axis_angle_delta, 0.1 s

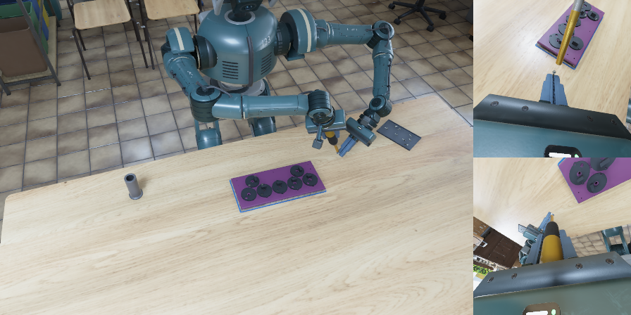R 434 175 225, -17 47 -87, -45 -82 -36, 30. L 402 272 67, 26 -70 -66, -94 -35 0, 2. Base. Camera 1074 -352 1031, -61 20 -77, 31 95 1

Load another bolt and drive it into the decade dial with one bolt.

right position: 0.0 0.0 0.1; rotation: 0.97 0.24 -0.04 0.1; gripper: 0.0
left position: 0.2 -0.7 1.2; gripper: 0.0
base: 0.0 0.0 0.0
